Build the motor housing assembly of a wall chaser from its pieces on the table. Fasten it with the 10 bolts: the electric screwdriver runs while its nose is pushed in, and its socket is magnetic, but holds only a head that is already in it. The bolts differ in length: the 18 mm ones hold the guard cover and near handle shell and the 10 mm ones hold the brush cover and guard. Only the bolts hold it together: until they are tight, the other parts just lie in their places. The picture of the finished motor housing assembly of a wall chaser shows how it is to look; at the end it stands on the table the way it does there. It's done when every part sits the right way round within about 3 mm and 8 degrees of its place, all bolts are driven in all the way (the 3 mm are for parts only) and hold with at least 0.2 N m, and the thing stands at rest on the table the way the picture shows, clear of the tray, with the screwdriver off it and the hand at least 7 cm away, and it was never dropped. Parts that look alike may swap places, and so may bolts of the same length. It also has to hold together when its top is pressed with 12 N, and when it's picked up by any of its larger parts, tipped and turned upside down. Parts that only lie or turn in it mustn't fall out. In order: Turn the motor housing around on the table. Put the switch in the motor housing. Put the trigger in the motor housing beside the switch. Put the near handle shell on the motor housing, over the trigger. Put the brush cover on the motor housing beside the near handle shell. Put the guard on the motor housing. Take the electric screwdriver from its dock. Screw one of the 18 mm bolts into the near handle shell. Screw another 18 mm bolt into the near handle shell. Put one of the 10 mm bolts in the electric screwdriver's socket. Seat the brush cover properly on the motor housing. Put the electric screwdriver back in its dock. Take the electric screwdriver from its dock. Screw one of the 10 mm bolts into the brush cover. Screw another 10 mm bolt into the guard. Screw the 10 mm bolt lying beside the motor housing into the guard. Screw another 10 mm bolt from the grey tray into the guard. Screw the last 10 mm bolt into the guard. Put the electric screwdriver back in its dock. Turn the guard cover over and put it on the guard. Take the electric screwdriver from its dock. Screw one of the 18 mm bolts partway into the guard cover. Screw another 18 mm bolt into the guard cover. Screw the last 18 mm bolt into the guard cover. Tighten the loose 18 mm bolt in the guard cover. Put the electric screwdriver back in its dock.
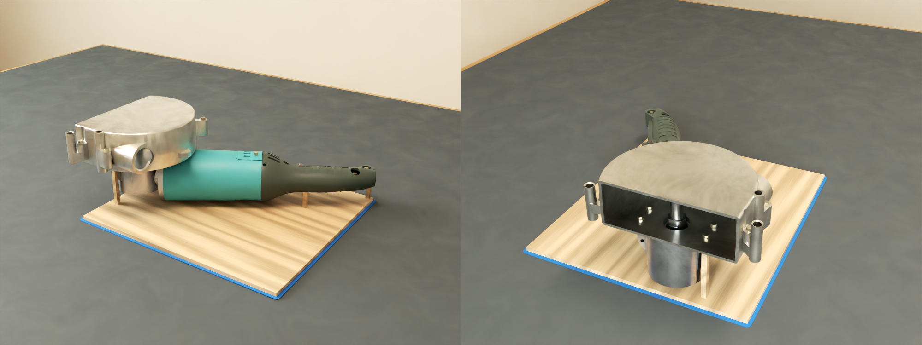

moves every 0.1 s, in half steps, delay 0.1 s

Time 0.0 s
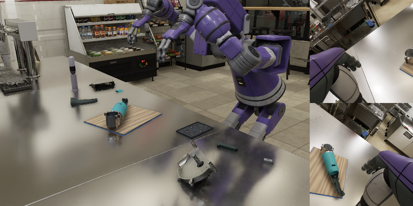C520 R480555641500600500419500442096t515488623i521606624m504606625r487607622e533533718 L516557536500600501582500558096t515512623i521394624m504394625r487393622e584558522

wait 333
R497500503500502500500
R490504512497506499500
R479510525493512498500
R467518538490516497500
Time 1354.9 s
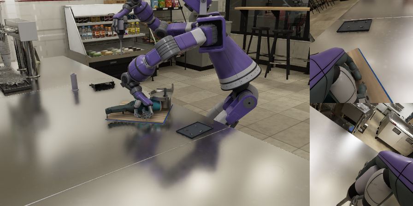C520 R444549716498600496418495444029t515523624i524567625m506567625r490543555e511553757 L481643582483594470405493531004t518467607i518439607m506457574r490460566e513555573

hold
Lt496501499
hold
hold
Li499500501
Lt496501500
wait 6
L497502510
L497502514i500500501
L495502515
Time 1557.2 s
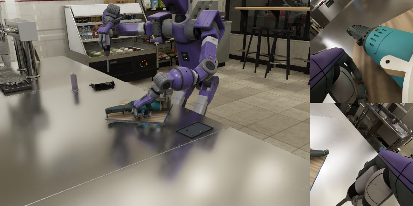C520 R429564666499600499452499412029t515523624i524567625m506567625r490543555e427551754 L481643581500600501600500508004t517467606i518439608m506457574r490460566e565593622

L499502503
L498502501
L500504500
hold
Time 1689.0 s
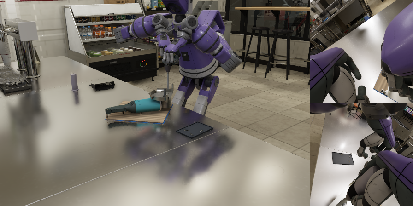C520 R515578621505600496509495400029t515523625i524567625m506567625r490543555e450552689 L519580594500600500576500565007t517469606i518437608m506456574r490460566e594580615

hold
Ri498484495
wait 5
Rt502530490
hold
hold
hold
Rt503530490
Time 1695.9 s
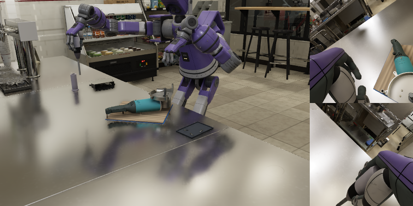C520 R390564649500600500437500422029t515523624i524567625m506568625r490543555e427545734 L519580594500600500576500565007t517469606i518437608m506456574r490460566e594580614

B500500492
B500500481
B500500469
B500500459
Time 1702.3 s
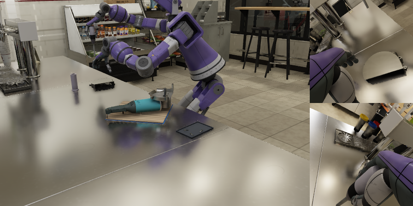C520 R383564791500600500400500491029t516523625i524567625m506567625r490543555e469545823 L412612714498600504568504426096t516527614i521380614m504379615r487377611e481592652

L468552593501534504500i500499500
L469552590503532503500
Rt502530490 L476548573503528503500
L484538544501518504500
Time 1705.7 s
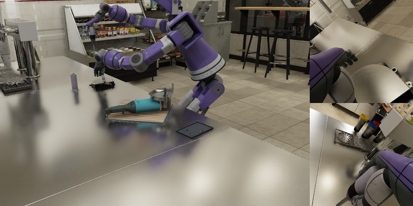C520 R383564791500600500400500491029t515523624i524567625m506567625r490543555e469545823 L403634738497600506541507409096t515529613i521378614m504378615r487377611e474591674

L501522502
L500512500
L499508498
L499506498
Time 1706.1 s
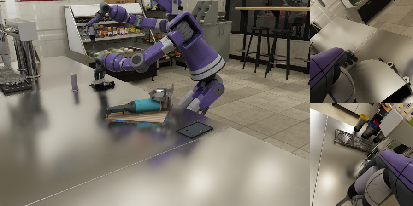C520 R383564791500600500400500491029t515523624i524567625m506567625r490543555e469545823 L403639739497600506540507409096t515529613i521378614m504378615r487377611e475593676

hold
L500500500
L500500500
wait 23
Lt500499501i500502502m500501502r500503502
Lt500496503i500505504m500504504r500506504
Li500506504m500505504
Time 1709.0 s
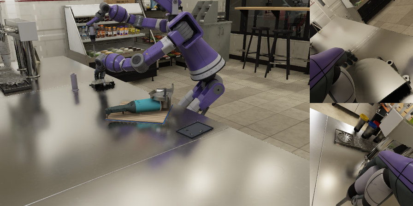C520 R383564791500600500400500491029t515523624i524567625m506567625r490543555e469545823 L403640739497600506540507409096t515529613i521379614m504378615r487378612e475593676

Lt500496502i500507504m500506504r500505503
Li500506504m500506504r500505503
Lt500498501i500505503m500506503r500504503
Lt500497502m500506503r500504503
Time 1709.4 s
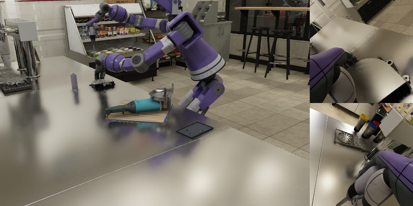C520 R383564791500600500400500491029t515523624i524567625m506567625r490543555e469545823 L403640739497600506540507409096t515524616i521386620m504385621r488385617e475593676

Lt500496503i500500499m500505503r500505503
Lt500496503m500505503r500506503
Lt500496502i500499500m500500499r500505502
Lt500493503i500498499r500505501
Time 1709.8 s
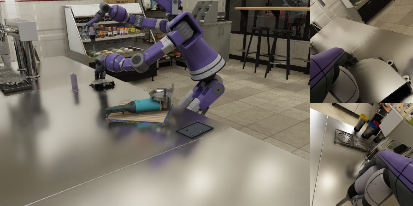C520 R383564791500600500400500491029t515523624i524567625m506567625r490543555e469545823 L403640739497600506540507409096t515520619i521387620m504390624r488391621e475593676

Lt500494503r500499500
Rt503530490i498483495m499484494 Lt500496502r500499500
Lt500491502i500506503m500503501
Rt504530490 Lt500480504i500512505m500506502r500504501
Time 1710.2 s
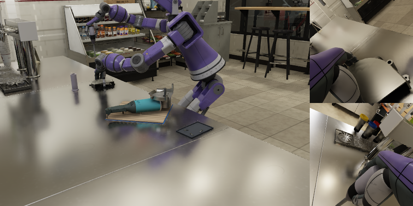C520 R383564791500600500400500491026t514525624i524566625m506567625r490543555e469545823 L403640738497600506540507409096t515517621i521385619m504389622r488391621e475593676

Lt500473504i499517506m500510502r500506502
Lr500506502
Li499514504m500509501r501506502
Lt499480503r501507502
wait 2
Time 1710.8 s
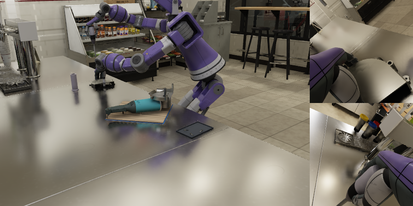C520 R383564791500600500400500491026t515525624i524565626m506567626r490543555e469545823 L403640739497600507540507409096t515510622i521390621m504391623r487394622e475593676

Rt505530489 Lt499479503
Lm501509501r501506501
hold
hold
hold
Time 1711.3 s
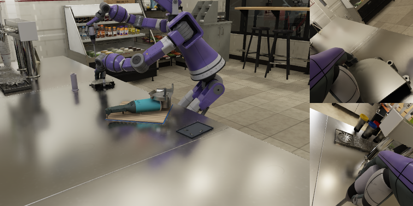C520 R383564791500600500400500491026t516525624i524566626m506566626r490543555e469545823 L403640739497600507540507409096t516509623i521389621m504391623r487393622e475593676

Rt503530490 Lt498480503
hold
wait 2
Li499514504
Lt497478503
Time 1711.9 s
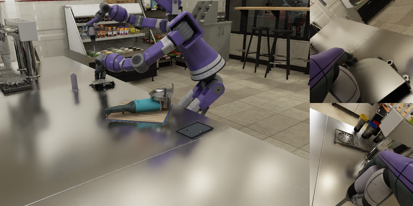C520 R383564791500600500400500491026t516525624i524565626m506566626r490543555e469545823 L403640738497600506540507409096t515510623i521388620m504390623r487393621e475593676

hold
hold
Lt497479503m501511502
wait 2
Rt502530489
Rm500484493
Lr501508502
Ri497483494
Rt504530490
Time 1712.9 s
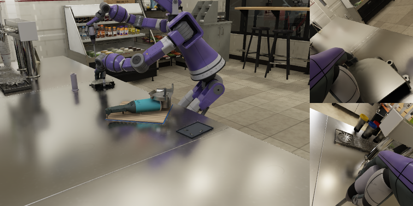C520 R383564791500600500400500491026t515525624i524565626m507567626r490543555e469545823 L403640738497600506540507409096t515510623i521388620m504390623r487393621e475593676

Li499513504
hold
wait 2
Lt496479502
hold
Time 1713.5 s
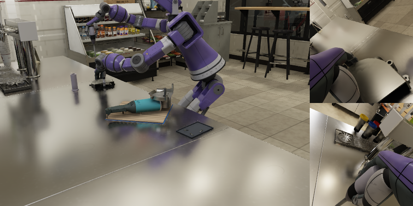C520 R383564791500600500400500491026t515525624i524565626m507567626r490543555e469545823 L403640738497600506540507409096t515510623i521388620m504390623r487393621e475593676

Rt505530489
Rt505531489i497482494m499482492 Lt498479503i499517506m500518502r501508502
Lt498476504i499519507
hold
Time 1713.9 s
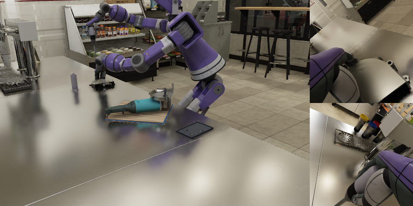C520 R383564791500600500400500491025t516526624i524564626m507566626r490543555e469545824 L403639739497600507540507409096t514510623i521390622m504393624r487395622e475593676

Lt499471504i499517505m501514502r501505501
Lt499470505i499515505m501512502r501503501
Lt499469505i499516505
Lt500469505r501504501
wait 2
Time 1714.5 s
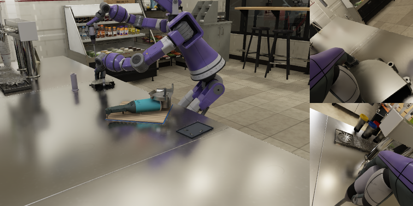C520 R383564791500600500400500491025t516526624i524564626m507566626r490543555e469545823 L403639739497600506540507409096t514513623i521390622m504394625r488395623e475592676

Li498516505
Lt501468505
hold
hold
Rm498482491
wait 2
Lt501468505r501505501
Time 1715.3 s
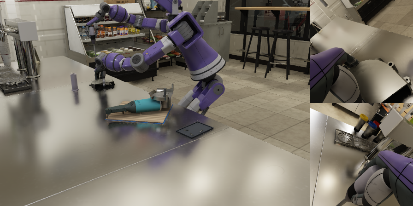C520 R383564791500600500400500491025t516526624i524564626m505566626r490543555e469545823 L403639739497600506540507409096t514512623i521390622m504393625r488395623e475592676

Li498515505
Rt503531489 Lt502468505
Lm500513501
hold
Rt502531489
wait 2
